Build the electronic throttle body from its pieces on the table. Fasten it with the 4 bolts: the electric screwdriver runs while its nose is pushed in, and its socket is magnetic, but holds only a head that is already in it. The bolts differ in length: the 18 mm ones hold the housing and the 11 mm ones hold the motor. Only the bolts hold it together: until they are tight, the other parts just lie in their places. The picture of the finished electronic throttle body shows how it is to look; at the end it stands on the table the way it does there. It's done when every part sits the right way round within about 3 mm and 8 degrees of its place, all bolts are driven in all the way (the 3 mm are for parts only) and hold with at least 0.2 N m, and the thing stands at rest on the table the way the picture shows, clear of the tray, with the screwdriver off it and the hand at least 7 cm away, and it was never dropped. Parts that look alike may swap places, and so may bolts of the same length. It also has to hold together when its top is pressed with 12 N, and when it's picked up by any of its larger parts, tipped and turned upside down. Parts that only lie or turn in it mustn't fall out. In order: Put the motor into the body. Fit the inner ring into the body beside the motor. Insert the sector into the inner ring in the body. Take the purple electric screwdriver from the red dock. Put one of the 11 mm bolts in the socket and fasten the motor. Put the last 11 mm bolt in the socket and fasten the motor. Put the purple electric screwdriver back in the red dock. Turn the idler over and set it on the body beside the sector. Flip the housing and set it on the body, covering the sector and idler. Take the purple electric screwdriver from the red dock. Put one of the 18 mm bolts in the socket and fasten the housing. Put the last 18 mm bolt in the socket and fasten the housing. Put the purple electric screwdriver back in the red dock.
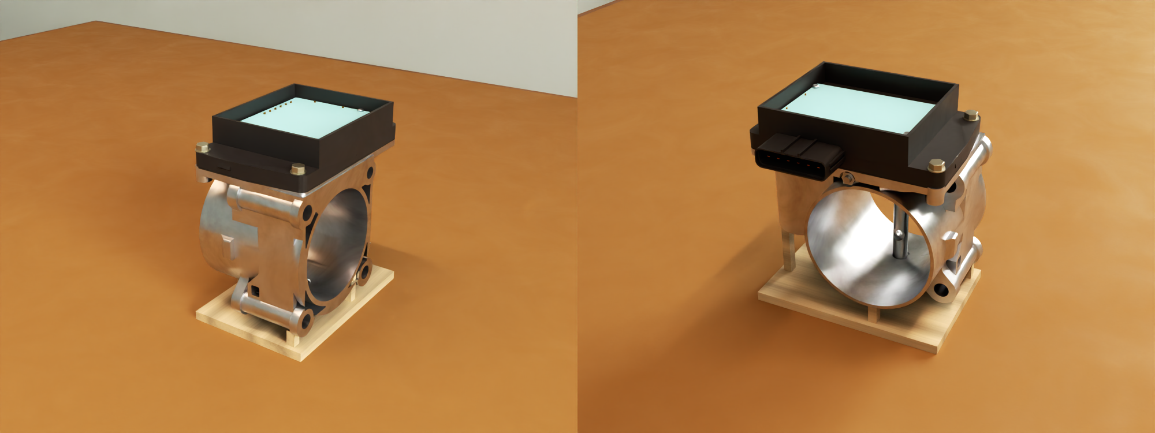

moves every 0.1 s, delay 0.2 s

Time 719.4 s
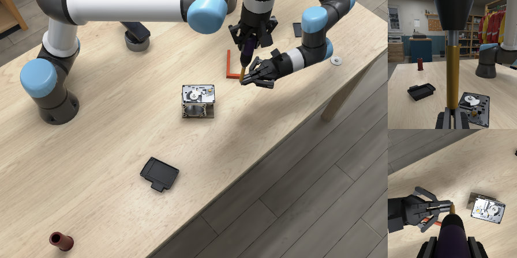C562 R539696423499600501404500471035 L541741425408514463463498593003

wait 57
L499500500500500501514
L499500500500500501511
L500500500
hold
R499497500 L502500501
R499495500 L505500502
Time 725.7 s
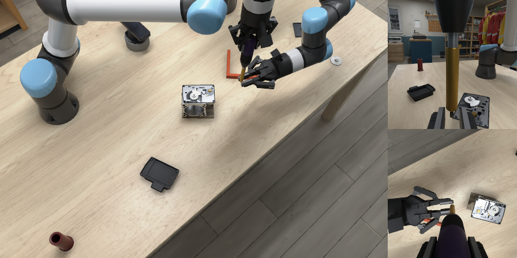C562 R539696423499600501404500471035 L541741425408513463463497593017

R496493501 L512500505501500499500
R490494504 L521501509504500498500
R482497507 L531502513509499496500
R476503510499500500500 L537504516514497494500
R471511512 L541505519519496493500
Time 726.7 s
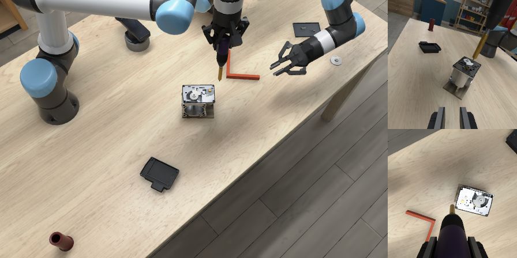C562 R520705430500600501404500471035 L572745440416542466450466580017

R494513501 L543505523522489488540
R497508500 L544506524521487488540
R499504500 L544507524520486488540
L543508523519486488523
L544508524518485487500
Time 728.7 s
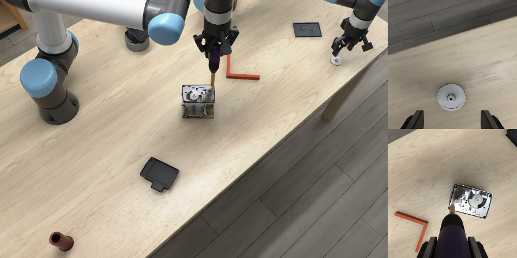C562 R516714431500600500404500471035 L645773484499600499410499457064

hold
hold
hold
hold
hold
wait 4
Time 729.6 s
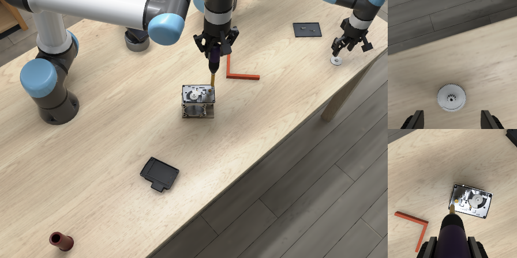C562 R516714431500600500404500471035 L645773484500600499410500457064

hold
hold
hold
hold
hold
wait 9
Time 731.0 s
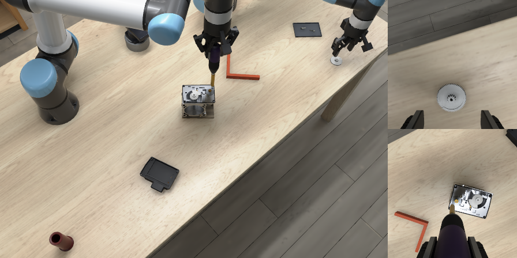C562 R516714431500600500404500471035 L645773484500600499410500457064

hold
hold
hold
hold
hold
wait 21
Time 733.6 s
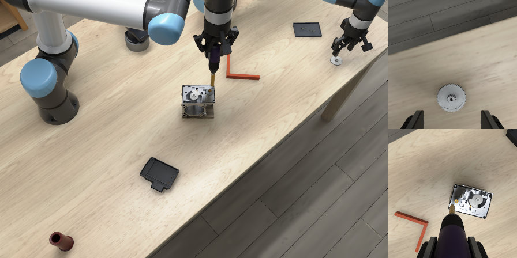C562 R516714431500600500404500471035 L645773484500600499410500457064

hold
hold
hold
hold
hold
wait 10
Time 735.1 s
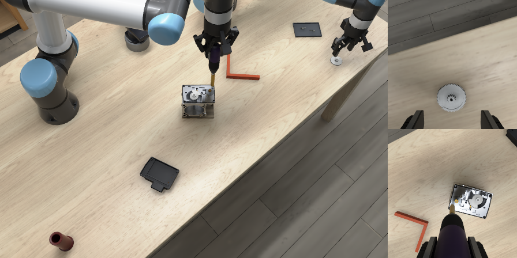C562 R516714431500600500404500471035 L645773484500600499410500457064

hold
hold
hold
hold
hold
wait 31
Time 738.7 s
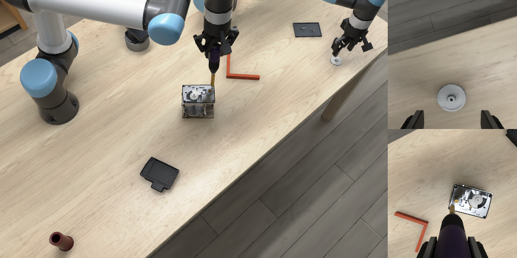C562 R516714431500600500404500471035 L645773484500600499410500457064

hold
hold
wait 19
R501500501
R501501501
R501502501
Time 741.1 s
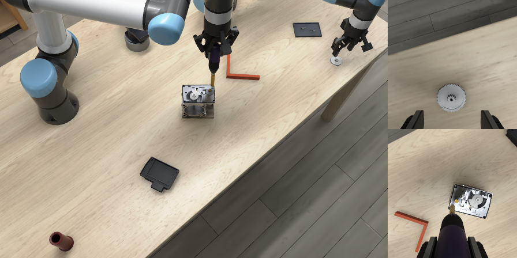C562 R516714431500600500404500471035 L645773484500600499410500457064

R501503500
R500504500
R500504500
R500503500
R499503500
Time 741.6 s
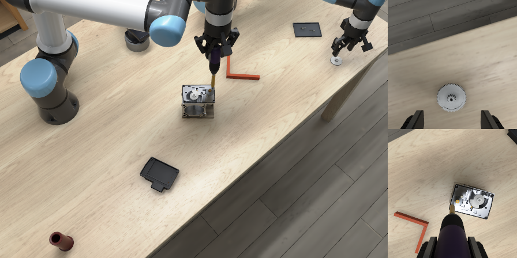C562 R516716431500600500404500471035 L645773484500600499410500457064

R500499500
R500498500
hold
hold
hold
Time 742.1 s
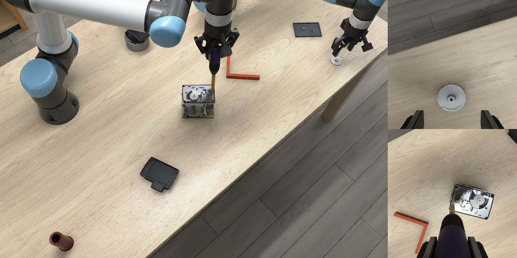C562 R516716431500600500404500471035 L645773484500600499410500457064

hold
hold
hold
hold
hold
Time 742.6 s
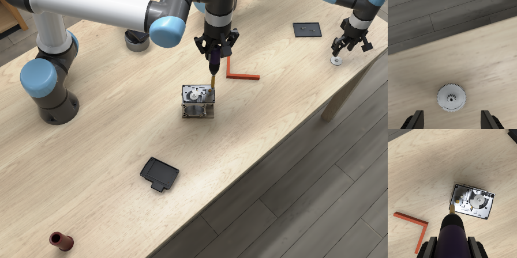C562 R516716431500600500404500471035 L645773484500600499410500457064

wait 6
R499500499
R500500499
hold
R501500500
R500500501
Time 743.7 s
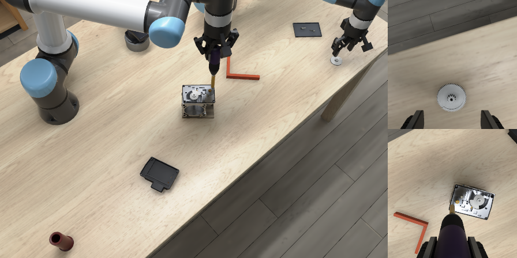C562 R516717431500600500404500471035 L645773484500600499410500457064

hold
R499500501
hold
R498500500
R499500499
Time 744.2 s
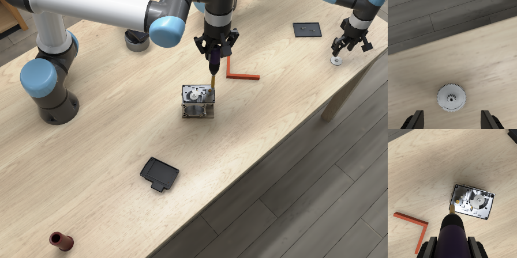C562 R516717431500600499404500471035 L645773484500600499410500457064

R500499498
hold
R501498499
R501499499
hold
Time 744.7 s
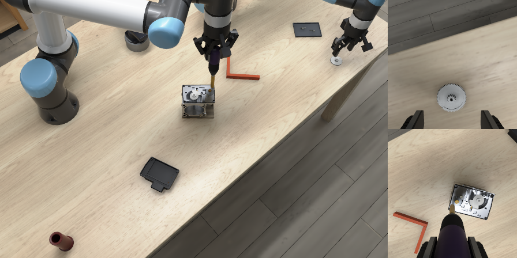C562 R516717431500600500404500471035 L645773484500600499410500457064

R501500500
hold
R500501501
R499502501
R499503501
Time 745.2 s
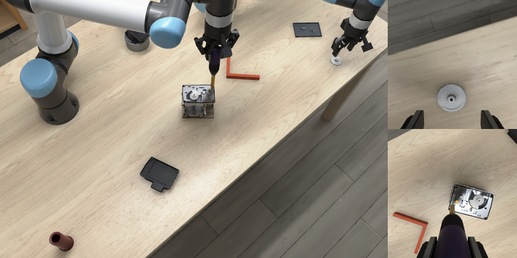C562 R516717431499600500404499471035 L645773484500600499410500457064

R500504500
hold
R500499500
hold
hold
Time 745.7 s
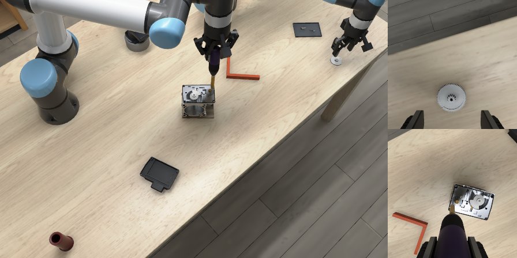C562 R516718431500600500404499471035 L645773484500600499410500457064

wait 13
R500499499
hold
R501499499
R501499500
R501499501
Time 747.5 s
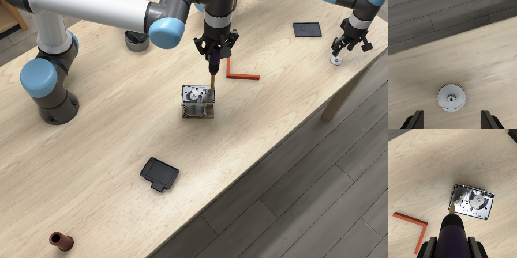C562 R516717431500600500404500471035 L645773484500600499410500457064

hold
R500499501
hold
R499499500500500499500
hold
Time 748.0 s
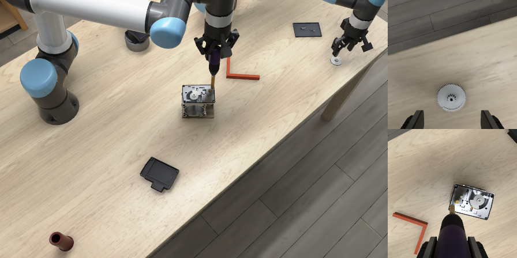C562 R516717431499600500404499471035 L645773484500600499410500457064

R500499499
hold
R501499498
R501499499
R501499500
